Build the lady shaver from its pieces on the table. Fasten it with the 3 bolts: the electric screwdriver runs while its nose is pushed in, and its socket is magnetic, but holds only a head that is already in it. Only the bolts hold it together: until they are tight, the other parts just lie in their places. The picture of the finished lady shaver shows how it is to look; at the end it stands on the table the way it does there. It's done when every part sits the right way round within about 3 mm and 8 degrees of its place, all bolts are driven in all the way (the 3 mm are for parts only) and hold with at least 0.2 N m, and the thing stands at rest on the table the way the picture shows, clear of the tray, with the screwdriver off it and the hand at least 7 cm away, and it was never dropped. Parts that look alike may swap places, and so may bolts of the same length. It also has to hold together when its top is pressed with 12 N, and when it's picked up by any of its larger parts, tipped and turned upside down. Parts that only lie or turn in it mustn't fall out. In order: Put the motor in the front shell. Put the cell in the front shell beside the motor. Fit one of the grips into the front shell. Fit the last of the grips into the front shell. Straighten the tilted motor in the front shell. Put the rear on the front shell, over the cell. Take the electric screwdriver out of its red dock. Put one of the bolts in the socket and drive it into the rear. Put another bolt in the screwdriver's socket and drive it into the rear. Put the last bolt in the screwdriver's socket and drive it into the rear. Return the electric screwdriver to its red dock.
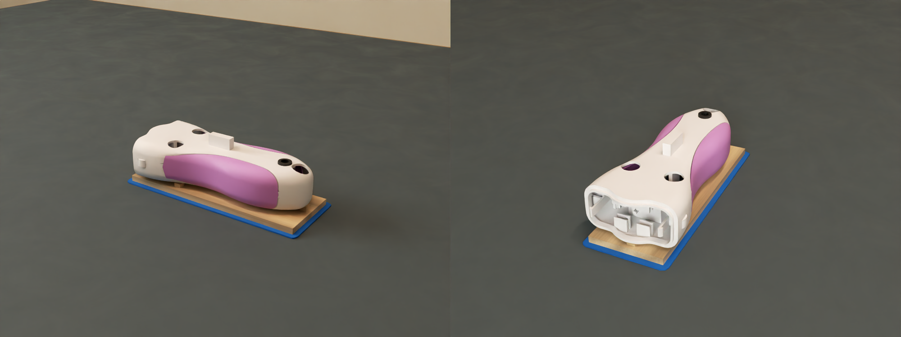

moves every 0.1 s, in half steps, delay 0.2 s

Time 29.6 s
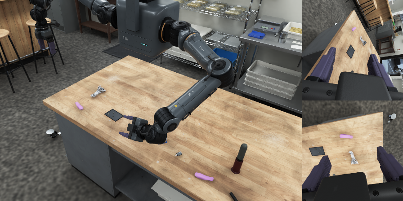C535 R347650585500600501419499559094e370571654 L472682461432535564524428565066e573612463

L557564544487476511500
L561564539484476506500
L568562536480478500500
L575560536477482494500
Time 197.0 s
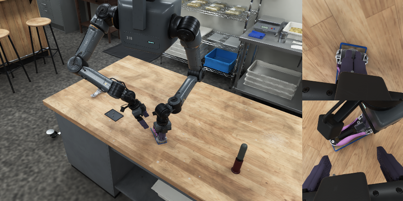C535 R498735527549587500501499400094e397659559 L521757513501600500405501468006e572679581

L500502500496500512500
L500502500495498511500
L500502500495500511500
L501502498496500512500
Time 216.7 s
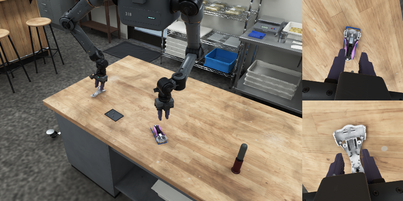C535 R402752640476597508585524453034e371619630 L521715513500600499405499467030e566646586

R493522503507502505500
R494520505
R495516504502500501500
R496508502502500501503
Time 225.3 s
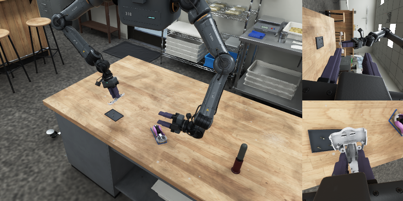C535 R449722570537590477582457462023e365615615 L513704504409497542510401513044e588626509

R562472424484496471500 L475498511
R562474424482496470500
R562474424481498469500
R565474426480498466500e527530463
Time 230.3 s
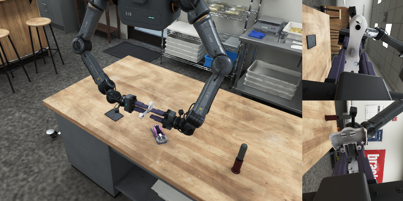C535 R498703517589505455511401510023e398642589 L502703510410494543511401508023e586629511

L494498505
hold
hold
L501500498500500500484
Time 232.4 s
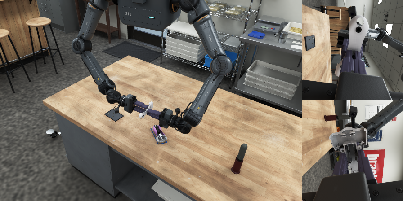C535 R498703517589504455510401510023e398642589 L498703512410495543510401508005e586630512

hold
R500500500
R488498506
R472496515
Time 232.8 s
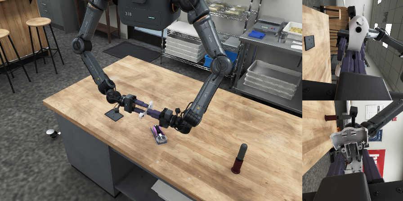C535 R498703517589505455510401510038e398642589 L498702512410494543511401508005e586630512

R460496521
R459494520
R464496516
R472498512
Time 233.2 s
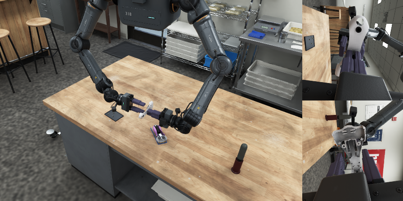C535 R493702519589505455510401510038e394640592 L498702512410494543511401508005e586630512

R485500507
hold
hold
hold
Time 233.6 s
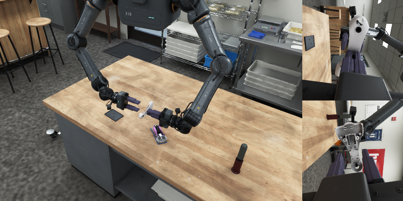C535 R486702522589505455510401510038e389638594 L498702512410494543511401508005e586630512

hold
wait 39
R493496503 L499500502494500501500
R480492510 L499500504480500500500
R462486519 L498500506464500499500
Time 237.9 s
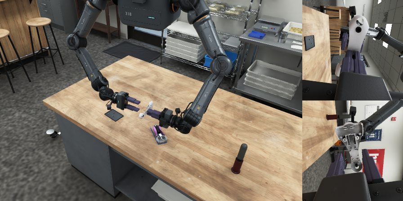C535 R487702522589505455510401510038e390638594 L498702512410494543511401508005e586630512

R445480525 L498500506448500497500e547466497
R437476526 L499502509438502497500
R440478526 L500504507435506498500
R449482523 L499506509434508497500
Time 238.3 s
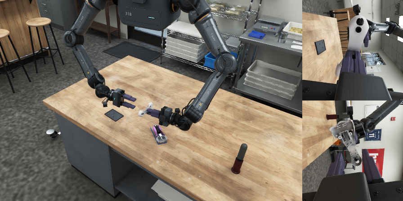C535 R479699526589505455510401510038e383634598 L498702514410506544510406534005e592626512

R464486516 L499508509435510495500
R477490511 L501512508436514493500
R489496505 L501514508434516492500
L501516508437518489500
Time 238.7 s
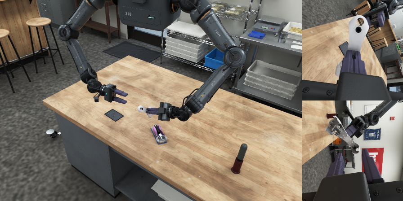C535 R468694531589505455510401510038e376628604 L497704516413530540511434575005e600618511

L501520508438522487500
L500524507440526484500
L499528509442528481500
L500530507445530480500
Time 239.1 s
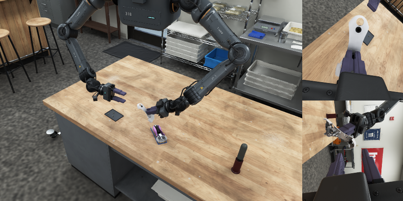C535 R466694531589505455510401510038e375627605 L498708517422555531521476595005e603613510

L501532508447534477500
L503534510451536472500
L504538508456540469500
L504542508460542466500
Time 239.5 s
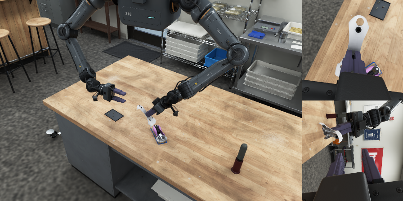C535 R466694531589505455510401510038e375627605 L498714519438576519543512590005e600614508

L504544508465544463500e433532474
L506548512472546460500
L507552507479548458500
L507554507487544459500
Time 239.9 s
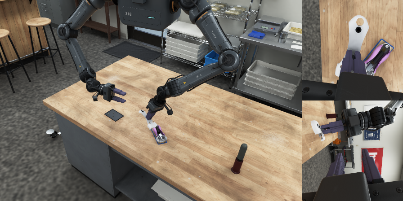C535 R466694531589505455510401510038e375627605 L499724521465593509573521565005e590620504

L507560505493532468500
L505560503496520478500
L504550505
L499534504
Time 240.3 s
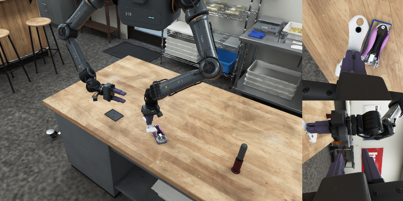C535 R466694531589505455510401510038e375627605 L500736523494600504593504536005e569629501

L502516501
L500504500
hold
hold
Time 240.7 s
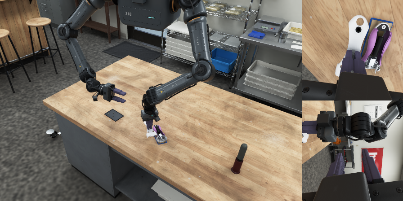C535 R466694531589505455510401510038e375627605 L501744523499600504595499533005e564632503

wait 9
L502500501
L516498502
L535498506502500501500
L550500506504500501500
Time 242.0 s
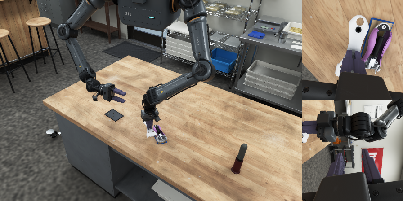C535 R466694531589505455510401510038e375627605 L501744523499600504594500533005e564632503

L551502507
L546504508503500502500
L540508509
L525516506
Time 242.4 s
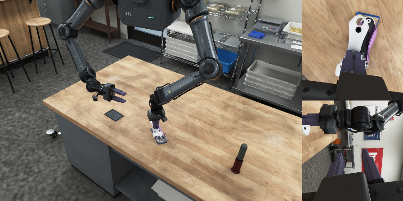C535 R466694531589505455510401510038e375627605 L511744525499600506594499533005e572629503

L507522500
L500520497e487506498
L500516500
L500512500
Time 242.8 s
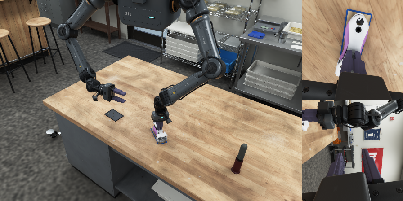C535 R466694531589505455510401510038e375627605 L516748526498600507594500533005e576629504

L502508501
L500504500
L500500503
hold
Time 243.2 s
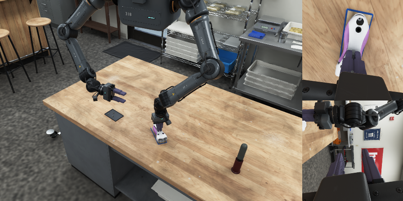C535 R466694531589505455510401510038e375627605 L516750526498600507594500533005e574630504

L499500504
L499500504
L498500503
hold
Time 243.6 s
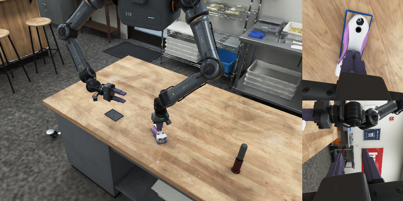C535 R466694531589505455510401510038e375627605 L516750527498600507594500533005e574630504

L499500502
L499500502498500499500
L498500503497500498500
L499502502496500499500
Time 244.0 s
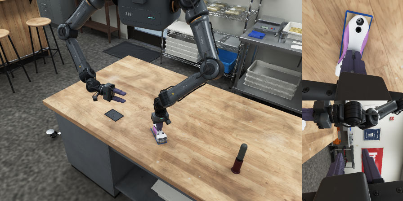C535 R466694531589505455510401510038e375627605 L516750527498600506594500533005e574630504

L499502502496500499500
hold
L502502501498500499500
L502502501
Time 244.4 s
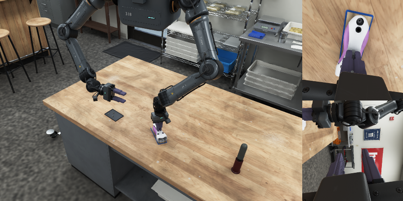C535 R466694531589505455510401510038e375627605 L516750527500600503594499533005e573631505

hold
hold
hold
hold
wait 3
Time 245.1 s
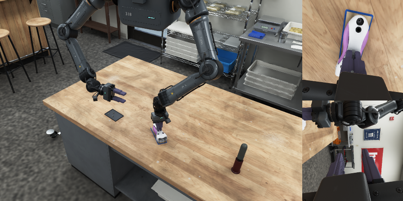C535 R466694531589505455510401510038e375627605 L516751527500600502594499533005e573631505

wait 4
L497500500
hold
L499502502
L499504502
L499504502
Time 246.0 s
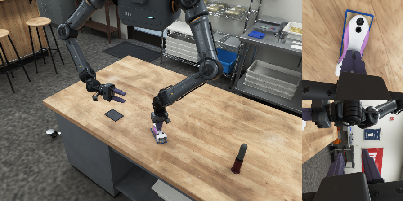C535 R466694531589505455510401510038e375627605 L515751527500600502594499533005e573631505

L500502500
L500502497
hold
hold
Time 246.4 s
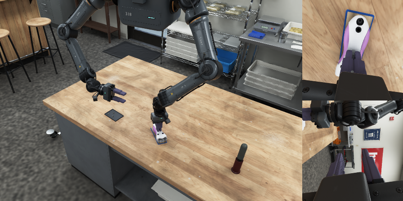C535 R466694531589505455510401510038e375627605 L515751527500600502594499533005e572631505

L500500500
L499500502
hold
L499502502
L500502500
L501502498
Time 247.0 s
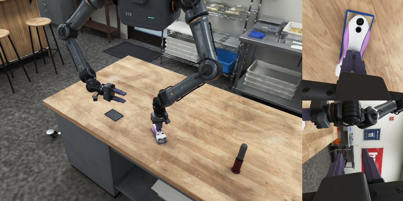C535 R466694531589505455510401510038e375627605 L515752527500600502594499533005e572631505

hold
L500504500
L500504500499500502500
L499504502
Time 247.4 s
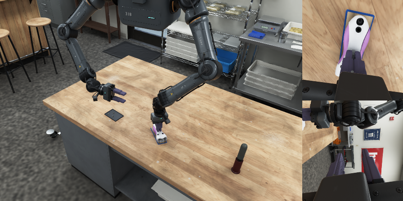C535 R466694531589505455510401510038e375627605 L515752527500600502594499533005e572631505

L499504502500500500500
L499504502500500500500
L500504503
hold
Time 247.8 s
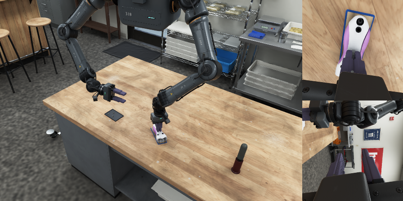C535 R466694531589505455510401510038e375627605 L515752527501600501594499533005e572632506

hold
hold
L500504503500500500500
hold
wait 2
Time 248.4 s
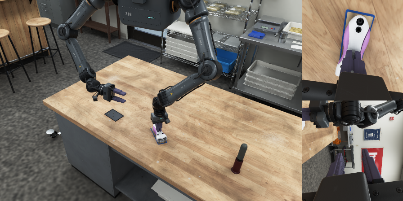C535 R466694531589505455510401510038e375627605 L515752527501600501594499533005e572632506

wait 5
L500504503499500502515
L500504503499500502509
L500504503500500500500
hold
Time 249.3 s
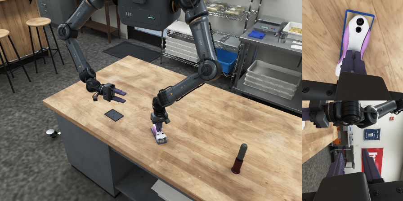C535 R466694531589505455510401510038e375627605 L515752527500600500595499533005e572632506

hold
hold
L501494498
L501486498
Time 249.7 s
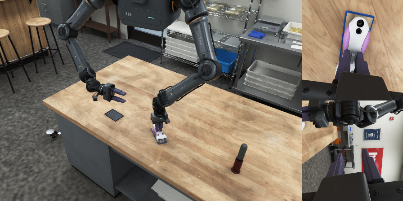C535 R466694531589505455510401510038e375627605 L515753527500600501595499533014e572632506

L500480500500500500527
L499478502
L497478505
L498476506
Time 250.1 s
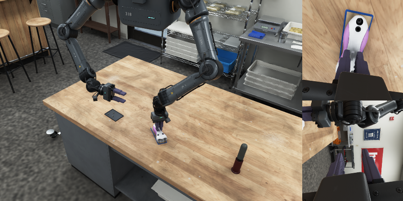C535 R466694531589505455510401510038e375627605 L516750527500600501595499533014e573631505

L499480504
hold
L499498502
hold
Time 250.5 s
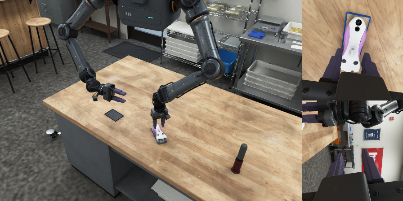C535 R466694531589505455510401510038e375627605 L515745528500600500595499533041e575629504

hold
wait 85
L504498498500498500525
L518492488503490500500
L539484476506480499500
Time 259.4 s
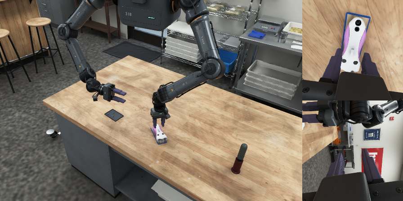C535 R466694531589505455510401510038e375627605 L515745528500600501595499533041e575629504

L559476466508470499500
L570468461511462498500
L575464458512460497500
L576464456510460497500
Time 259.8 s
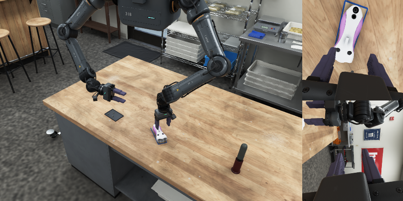C535 R466694531589505455510401510038e375627605 L523741524501600504589497546066e583625504

L574466455508462496500e554444497
L574466455508462496500
L573464454505462496500
L576464456503464495500
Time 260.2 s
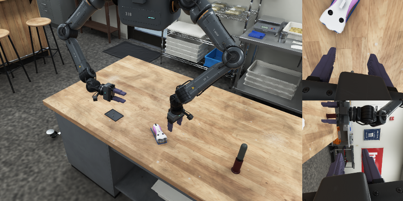C535 R466694531589505455510401510038e375627605 L540733514500599512571491570066e597613504

L580464454503464495500
L582464451501466496500
L584466447499468494500
L582468448499470494500
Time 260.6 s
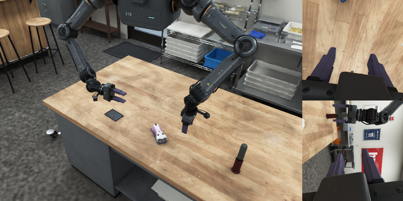C535 R466694531589505455510401510038e375627605 L557725504499599515547487587066e608601506

L579466448498470496500
L577462447497472498500
L579464448495474497500
L577466447493474495500
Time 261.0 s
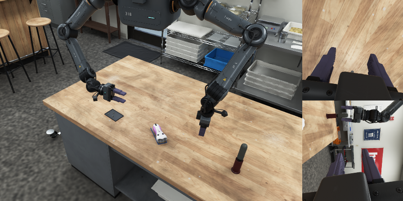C535 R466694531589505455510401510038e375627605 L575717492499599514524487596066e615590509

L579466451493476495500
L580464454494478498500
L578466450494480498500
L577470447492482497500
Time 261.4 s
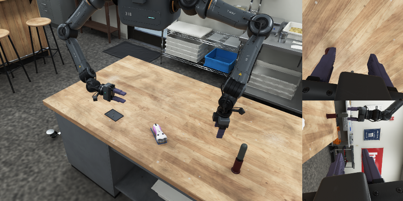C535 R466694531589505455510401510038e375627605 L593709481500600510504490599066e620581513

L573466446491484499500
L572466451493486500500
L564486459493488500500
L545510471494492501500
